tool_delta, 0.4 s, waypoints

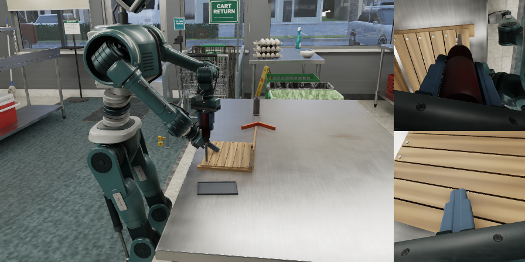R 73 597 1526, 75 64 18, 22 1 -98, 0. L 27 447 1395, 0 100 1, -88 0 48, 37. Base. Camera 631, -1 32 95, 100 2 0

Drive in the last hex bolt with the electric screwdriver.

R495502503499498500500 L502500503500500500463 B500500500
